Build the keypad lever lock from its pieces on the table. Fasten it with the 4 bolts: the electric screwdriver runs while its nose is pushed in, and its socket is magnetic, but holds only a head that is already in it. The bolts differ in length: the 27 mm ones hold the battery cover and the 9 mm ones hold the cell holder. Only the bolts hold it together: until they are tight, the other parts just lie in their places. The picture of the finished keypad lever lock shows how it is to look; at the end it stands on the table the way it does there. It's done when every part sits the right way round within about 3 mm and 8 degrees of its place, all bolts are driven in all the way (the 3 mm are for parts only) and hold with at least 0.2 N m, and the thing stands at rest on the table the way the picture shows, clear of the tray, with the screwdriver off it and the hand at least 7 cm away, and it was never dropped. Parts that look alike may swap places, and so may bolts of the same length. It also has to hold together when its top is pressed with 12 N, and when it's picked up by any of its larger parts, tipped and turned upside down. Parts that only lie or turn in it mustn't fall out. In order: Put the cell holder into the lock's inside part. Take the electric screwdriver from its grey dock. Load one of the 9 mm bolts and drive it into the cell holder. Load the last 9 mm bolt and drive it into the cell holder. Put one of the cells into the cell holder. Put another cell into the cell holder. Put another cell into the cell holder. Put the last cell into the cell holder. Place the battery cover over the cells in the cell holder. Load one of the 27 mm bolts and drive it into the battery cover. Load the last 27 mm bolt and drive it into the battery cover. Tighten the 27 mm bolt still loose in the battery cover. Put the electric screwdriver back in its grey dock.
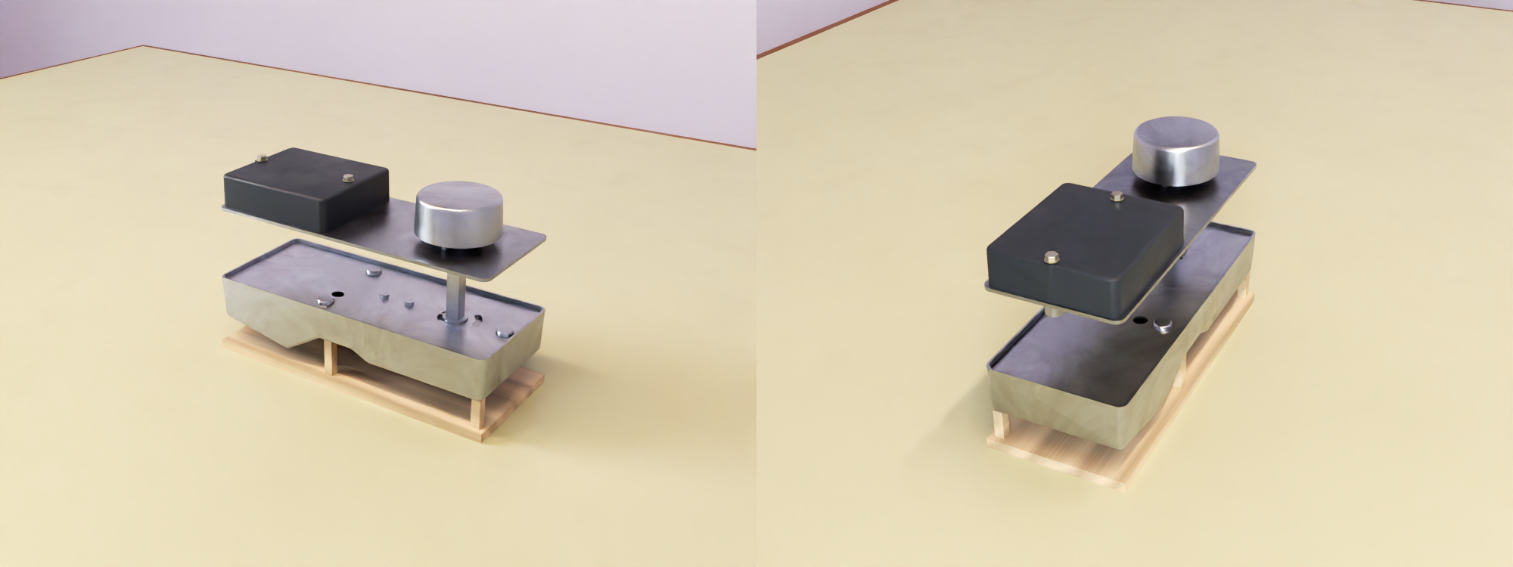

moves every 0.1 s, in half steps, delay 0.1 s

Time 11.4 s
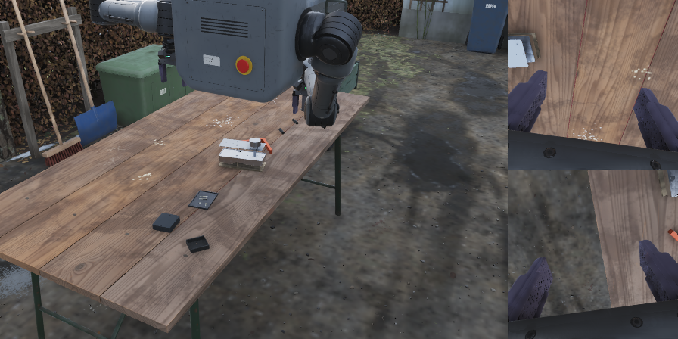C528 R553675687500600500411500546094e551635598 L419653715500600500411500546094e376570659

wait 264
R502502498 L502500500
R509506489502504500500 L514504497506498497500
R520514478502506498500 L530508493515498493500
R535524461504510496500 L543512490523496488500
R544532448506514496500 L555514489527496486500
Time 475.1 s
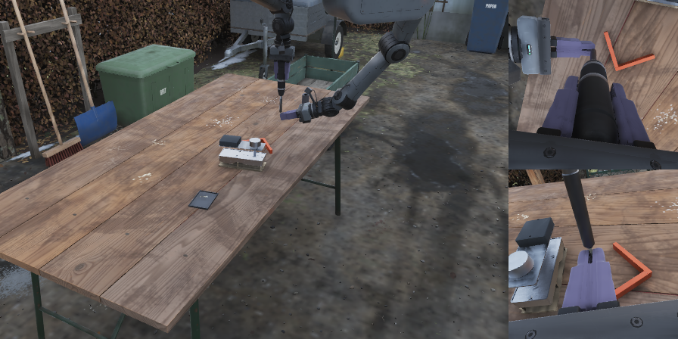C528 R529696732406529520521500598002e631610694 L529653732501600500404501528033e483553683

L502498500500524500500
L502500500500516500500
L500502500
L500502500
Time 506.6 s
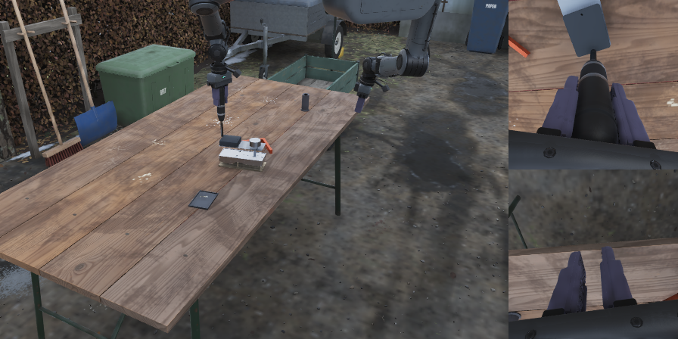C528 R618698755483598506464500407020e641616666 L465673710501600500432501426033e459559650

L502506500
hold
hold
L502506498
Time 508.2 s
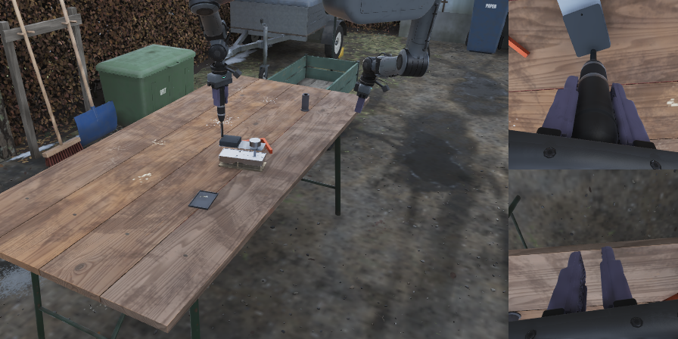C528 R618698755483598506464500407020e641616666 L466673710501600500432501426033e459560650

L500506500
L500504500
L500500500
hold
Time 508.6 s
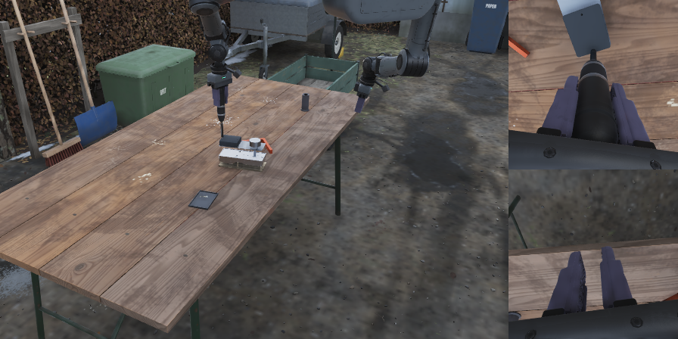C528 R618698755483598506464500407020e641616666 L466673710501600500432501426033e459560650

L500500500
hold
L500500500
hold
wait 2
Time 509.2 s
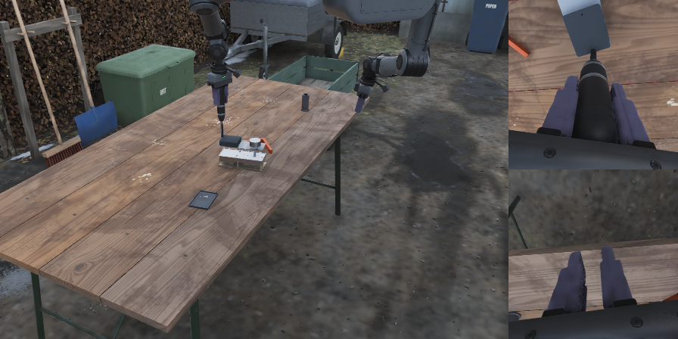C528 R618698754483598506464500407020e641616666 L466672709501600500432501426033e459559650

hold
hold
hold
hold
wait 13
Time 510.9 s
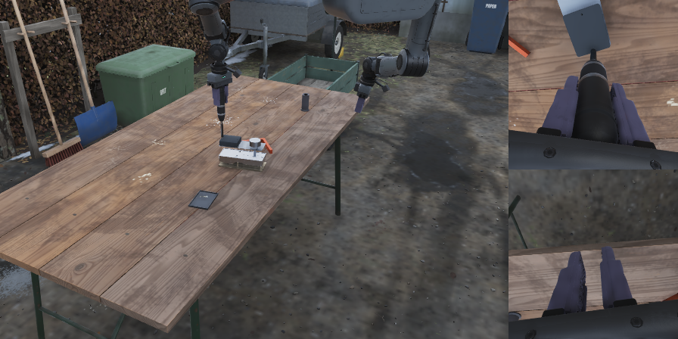C528 R618698754483598506464500407020e641616666 L466672710501600500432501426033e459559650

hold
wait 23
R502492502500502500500 L502494500
R504478504500502498500 L502480500
R506460503500504498504 L502464502500500502500
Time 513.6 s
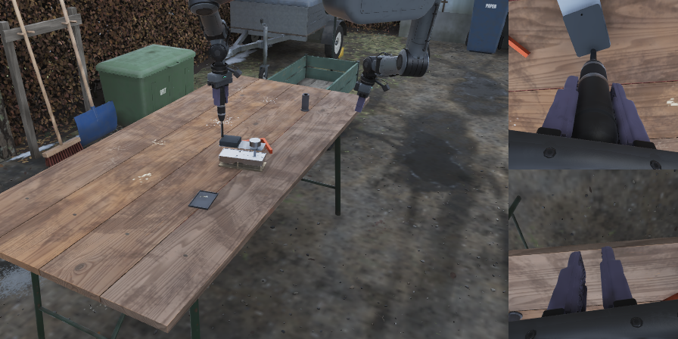C528 R619697755484598506463500407020e641616666 L466672709500600501432501426033e458559650

R509442507498506498500 L504456502502502504500
R523432512498516496503 L518464496509506509500
R546434518495532492500 L537478489515512513500
R562448519493546491505 L560490479511516511500
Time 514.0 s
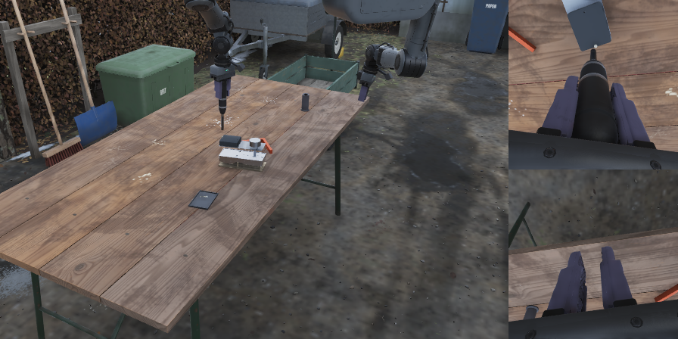C528 R625682757488599506451500413020e639616664 L470664709494600507429501430033e455555644

R572468518493556491500 L578500471500516502500
R565500505498558496500 L580504471493512493500e505506514
R543540482504550502503 L568508470487510489500
R521570464508540505500 L550506476487506491500
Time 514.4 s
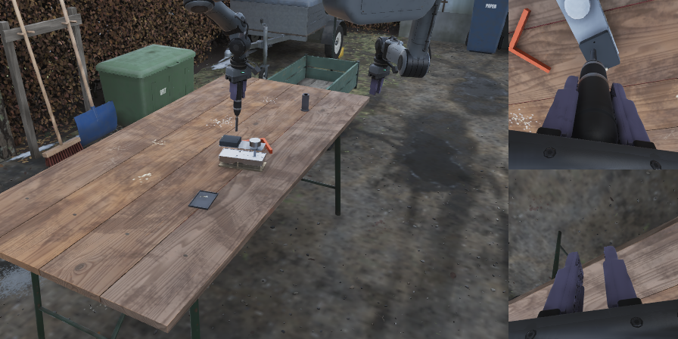C528 R637680759494600508423500437026e641617665 L485665703496600506423500437033e455556644

R513580465510532505500e488494457 L533504485491504493500
R508578471510524505500 L520502494
R506568475508518503500 L506500499498502498500
R508554479506514503500 L502498500
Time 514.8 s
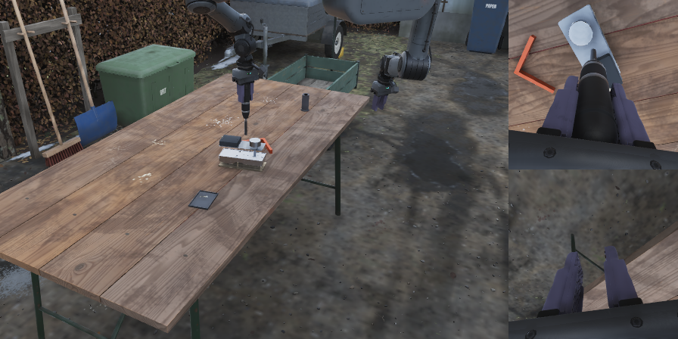C528 R640698751492598516410500457026e639616656 L491666700500600500421500439033e457558647

R505534488506510501500
R499518494
R500508498500502500500
hold
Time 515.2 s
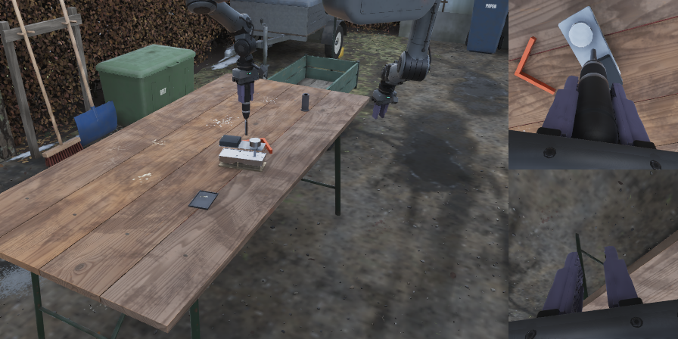C528 R641703749492598519408500461026e638616654 L492666700500600500421500439033e457558647

hold
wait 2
B500502502
B500506508
B499513517
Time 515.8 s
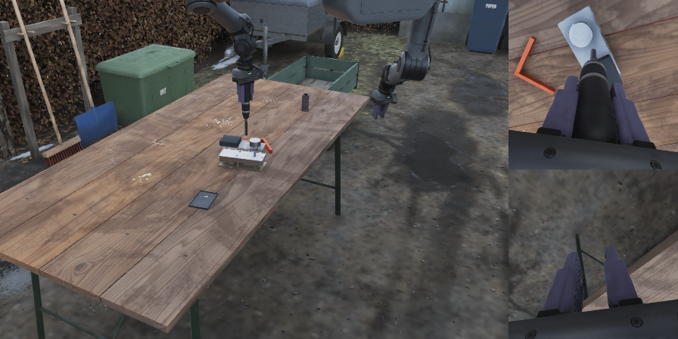C528 R640703749492598519408500461026e637616655 L491666700501600500421500439033e456558647

B498520527
B498527536
B497533544
B496539551
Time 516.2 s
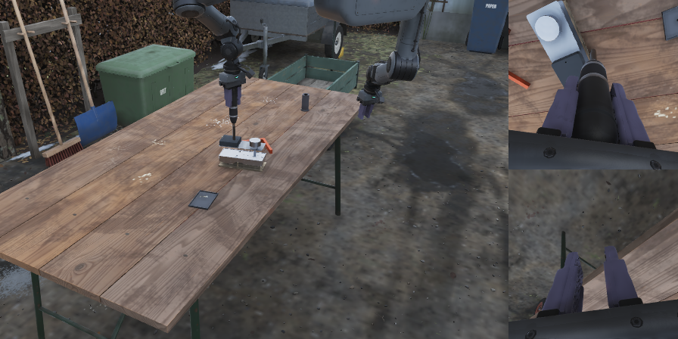C528 R620703749490598518412500453026e628616654 L477666686500600500427500432033e448558633

B495544558
B495549565
B494553570
B493555574
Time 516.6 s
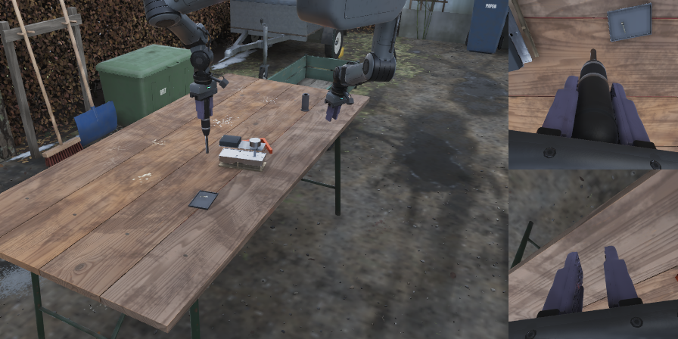C528 R575703740487598516424500435026e601616649 L447666648500600500443500418033e431558587

B493557577
B493559579
B492560580
B492561580
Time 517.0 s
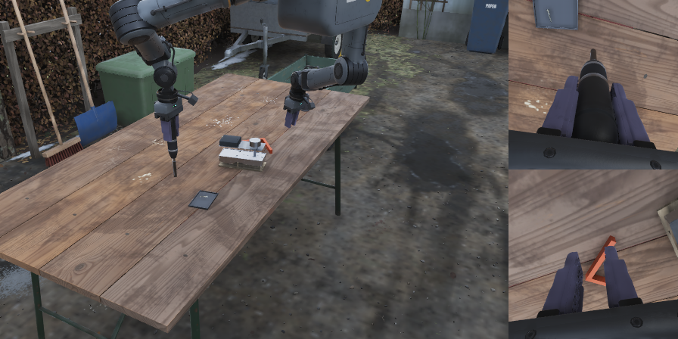C528 R533703722484598512439500421026e581616640 L428666605500600500461500408033e424558549

B492560579
B493558577
B493555574
B494552570
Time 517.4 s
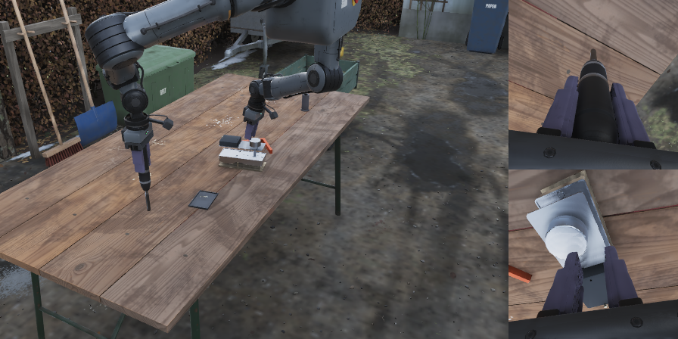C528 R486703687481598508462500407026e552616618 L416666546500600500487500401033e429558484

B495548565
B495544559
B496539552
B497533544
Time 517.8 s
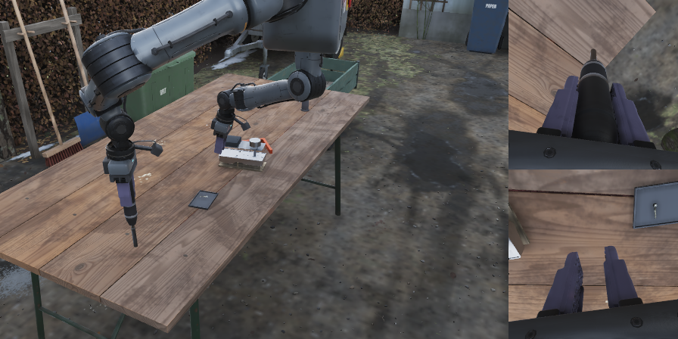C528 R463703659480598505478500402026e541616605 L417666509500600500504500400033e439558454

B498527536
B498520527
B499514518
B500507509
